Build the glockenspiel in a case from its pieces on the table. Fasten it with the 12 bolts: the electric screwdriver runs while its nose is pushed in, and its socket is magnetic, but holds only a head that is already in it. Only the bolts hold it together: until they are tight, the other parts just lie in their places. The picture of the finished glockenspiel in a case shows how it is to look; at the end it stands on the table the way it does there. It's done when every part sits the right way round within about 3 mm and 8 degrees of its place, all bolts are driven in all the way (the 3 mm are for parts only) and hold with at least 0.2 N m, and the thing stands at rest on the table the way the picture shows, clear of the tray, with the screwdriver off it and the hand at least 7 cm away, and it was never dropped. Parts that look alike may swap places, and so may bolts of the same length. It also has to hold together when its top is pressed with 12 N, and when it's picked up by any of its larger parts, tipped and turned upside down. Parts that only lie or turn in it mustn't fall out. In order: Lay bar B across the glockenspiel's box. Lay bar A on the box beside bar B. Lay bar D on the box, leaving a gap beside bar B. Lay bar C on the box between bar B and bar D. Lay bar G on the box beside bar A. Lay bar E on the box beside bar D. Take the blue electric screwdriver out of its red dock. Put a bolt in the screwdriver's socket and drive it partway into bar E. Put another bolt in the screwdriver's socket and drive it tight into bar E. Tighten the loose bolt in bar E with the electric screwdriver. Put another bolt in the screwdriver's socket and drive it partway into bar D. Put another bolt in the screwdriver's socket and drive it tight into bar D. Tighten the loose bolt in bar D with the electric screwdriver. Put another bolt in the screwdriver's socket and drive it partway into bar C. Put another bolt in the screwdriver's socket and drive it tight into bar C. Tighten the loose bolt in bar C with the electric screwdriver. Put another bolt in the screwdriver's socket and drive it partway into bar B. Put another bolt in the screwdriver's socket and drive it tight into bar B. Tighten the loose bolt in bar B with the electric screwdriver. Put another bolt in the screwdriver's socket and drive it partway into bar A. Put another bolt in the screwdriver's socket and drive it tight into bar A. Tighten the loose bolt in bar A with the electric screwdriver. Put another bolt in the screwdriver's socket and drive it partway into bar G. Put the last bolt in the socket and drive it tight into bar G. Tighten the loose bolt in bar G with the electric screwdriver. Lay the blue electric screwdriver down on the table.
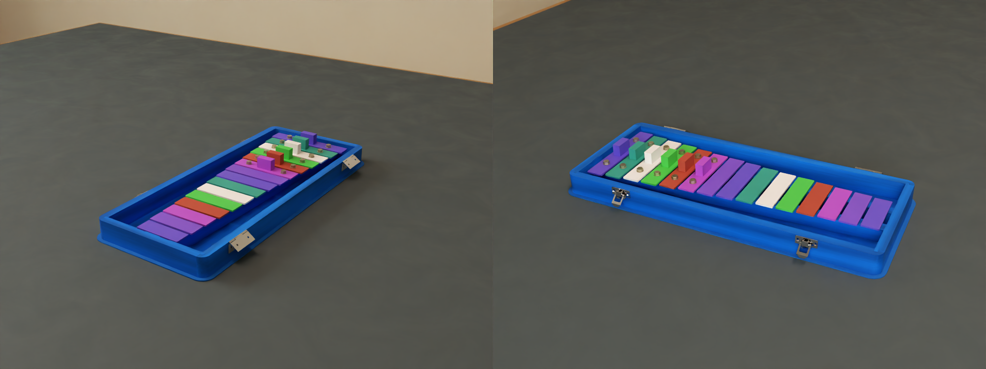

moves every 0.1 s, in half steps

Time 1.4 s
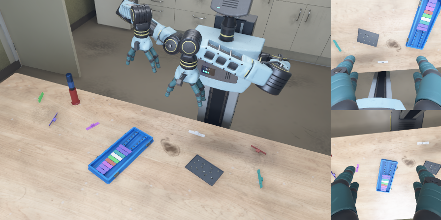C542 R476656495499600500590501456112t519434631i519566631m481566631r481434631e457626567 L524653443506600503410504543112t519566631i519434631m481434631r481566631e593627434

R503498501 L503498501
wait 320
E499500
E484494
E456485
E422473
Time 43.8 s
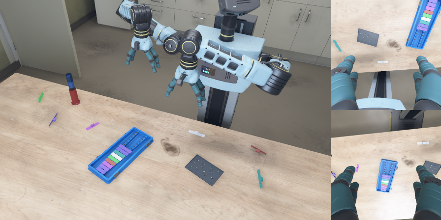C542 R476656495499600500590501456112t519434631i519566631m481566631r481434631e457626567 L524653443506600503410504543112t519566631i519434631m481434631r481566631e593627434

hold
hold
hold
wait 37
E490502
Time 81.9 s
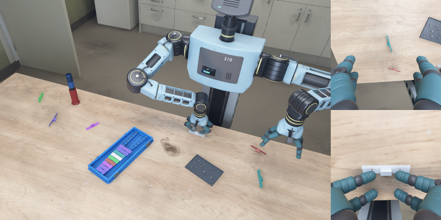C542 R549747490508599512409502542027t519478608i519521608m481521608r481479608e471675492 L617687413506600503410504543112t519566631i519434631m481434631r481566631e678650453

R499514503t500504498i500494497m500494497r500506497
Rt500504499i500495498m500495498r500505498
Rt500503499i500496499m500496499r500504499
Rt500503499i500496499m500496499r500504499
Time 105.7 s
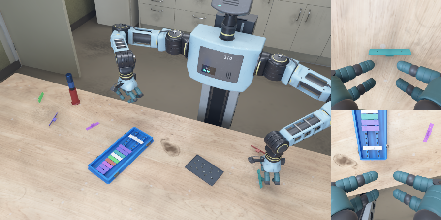C542 R463695487504600499421503561023t519480609i519519609m481520609r481481609e448651559 L613735409518598494513503599034t519524609i519474610m481474610r481526610e670656444

R492466515 L501506502
Lt500495497i500508496m500508496r500492496
R499494503 Lt500490494i500514492m500514492r500486492
Lt500501501i500501500m500501500r500499500
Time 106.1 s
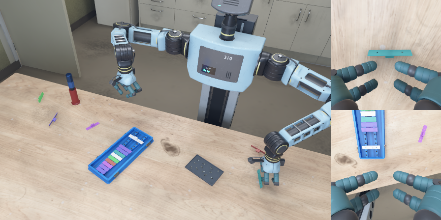C542 R462691488503600498421503561023t519480609i519519609m481520609r481481609e448651561 L613736409518598494514504599023t519520607i519481607m481481607r481519607e670657444

Li500496502m500496502r500504502
Lt500505502
hold
hold
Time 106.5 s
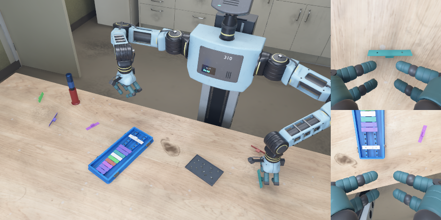C542 R462691488503600498421503561023t519480609i519519609m481520609r481481609e448651561 L613736409518598494514504599030t519523609i519477609m481477609r481523609e670657444

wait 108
L499500507500498500500
L498500514
L497500517500498500500
L499500512500498500500
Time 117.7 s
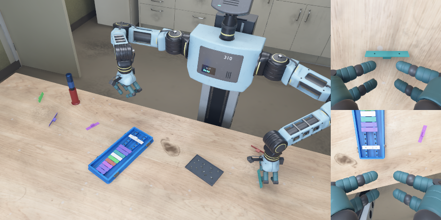C542 R462691488503600498421503561023t519480609i519519609m481520609r481481609e448651561 L613736411518598494513504599030t519523609i519477609m481477609r481523609e671657444

hold
hold
hold
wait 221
L510498493500502500500
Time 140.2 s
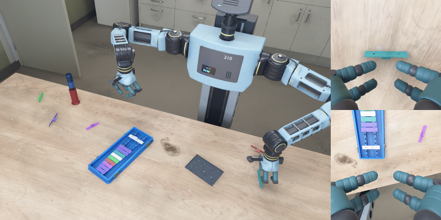C542 R462691488503600498421503561023t519480609i519519609m481520609r481481609e448651561 L613736411518598494512504599030t519523609i519477609m481477609r481523609e671657444

L518498487
L520498486
L512498492500502500500
hold
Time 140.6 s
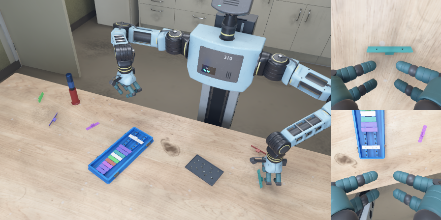C542 R462691488503600498421503561023t519480609i519519609m481520609r481481609e448651561 L615736409518598494513504599030t519523609i519477609m481477609r481523609e672657445

hold
hold
L501500502
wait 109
L498500501
L489500501
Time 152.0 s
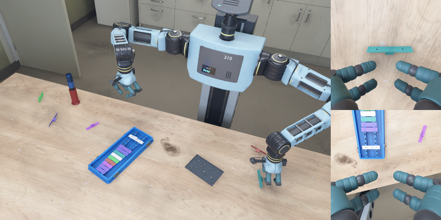C542 R462691488503600498421503561023t519480609i519519609m481520609r481481609e448651561 L615736409518598494514504599030t519523609i519477609m481477609r481523609e672657445

L486500502
L487498501
hold
hold
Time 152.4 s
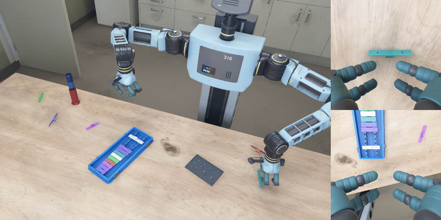C542 R462691488503600498421503561023t519480609i519519609m481520609r481481609e448651561 L613736409518598494514504599030t519523609i519477609m481477609r481523609e670657444

L501500502
L501500502
Le502512504
hold
hold
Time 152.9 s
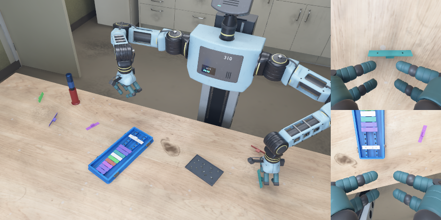C542 R462691488503600498421503561023t519480609i519519609m481520609r481481609e448651561 L613736409518598494514503599030t519523609i519477609m481477609r481523609e671658444

hold
hold
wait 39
L511510504500498500500
L524526509
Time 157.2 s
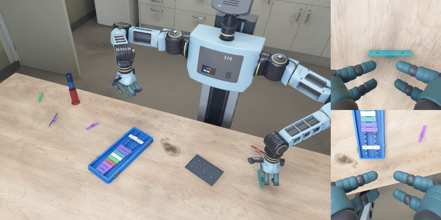C542 R462691488503600498421503561023t519480609i519519609m481520609r481481609e448651561 L613737409518598494513504599030t519523609i519477609m481477609r481523609e671658444

L529540511
L525548511
L509540509499498498500
L492524506
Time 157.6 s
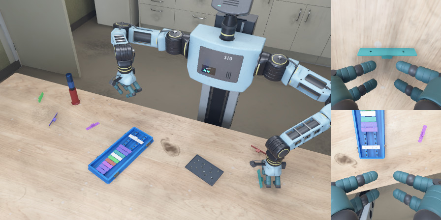C542 R462691488503600498421503561023t519480609i519519609m481520609r481481609e448651561 L617744410518598494512503599030t519523609i519477609m481477609r481523609e672660445

L481510507
L476502505
L476498505
L476498505
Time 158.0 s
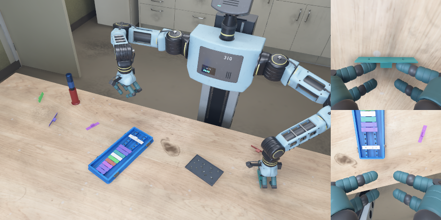C542 R462691488503600498421503561023t519480609i519519609m481520609r481481609e448651560 L614745411519598494512504599030t519523609i519477609m481477609r481523609e669661443

L482498504
hold
hold
hold
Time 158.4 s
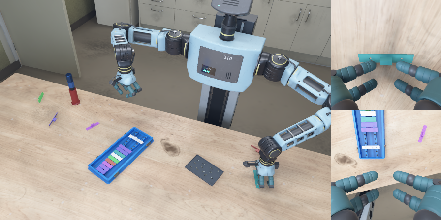C542 R462691488503600498421503561023t519480609i519519609m481520609r481481609e448651560 L611745411519598494512504599030t519523609i519477609m481477609r481523609e668661442

hold
hold
Le505520511
hold
hold
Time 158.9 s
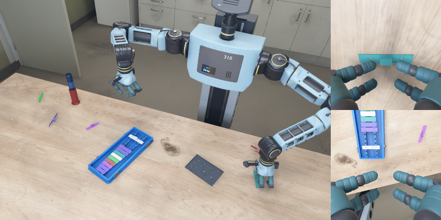C542 R462691488503600498421503561023t519480609i519519609m481520609r481481609e448650561 L611745411519598494512503599030t519523609i519477609m481477609r481523609e668663443

hold
hold
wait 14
Lt500497500i500502500m500502500r500498500
L496504502t500498499i500502499m500502499r500498499
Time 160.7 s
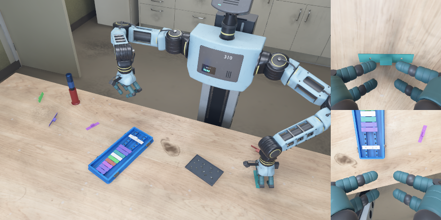C542 R462691488503600498421503561023t519480609i519519609m481520609r481481609e448650561 L611745411519598494512504599028t519522609i519478609m481478609r481522609e668664443

L494508501499500503500t500497499i500505498m500505498r500495498
L492510502t500496498i500507497m500507497r500493497
Lt500496498
Lt500497499i500505498m500505498r500495498
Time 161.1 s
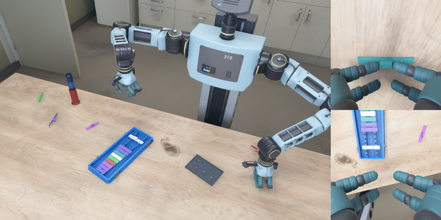C542 R462691488503600498421503561023t519480609i519519609m481520609r481481609e448650561 L610746411518598494512504599018t519518607i519484606m481484606r481516606e668664443

Lt500497500i500504499m500504499r500496499
Li500504499
Lt500497500i500504499m500503500r500497500
Lt500497500i500504499
Li500505499m500502500r500498500
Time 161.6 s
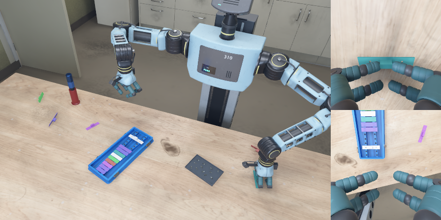C542 R462691488503600498421503561023t519480609i519519609m481520609r481481609e448650561 L610746411517598494512504599014t519515607i519485607m481489606r481511606e668664443

Lt500497500m500502500r500498500
Lt500497499
Lt500496499i500506498m500502500
L501502502r500499500
Lr500499500
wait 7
Le502526508
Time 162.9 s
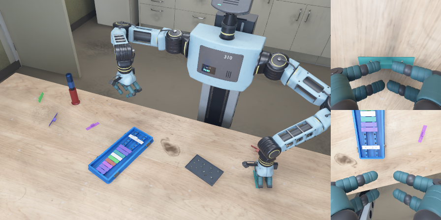C542 R462691488503600498421503561023t519480609i519519609m481520609r481481609e448650561 L610746411517598494512504599013t519515608i519486608m481491605r481509605e668664443

hold
hold
hold
hold
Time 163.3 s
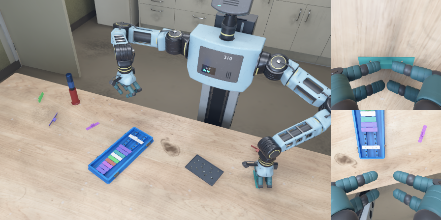C542 R462691488503600498421503561023t519480609i519519609m481520609r481481609e448651560 L610746411517598494512504599013t519515608i519486608m481491605r481509605e669667444

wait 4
L501494502
L501474502
L501446502
L502412504
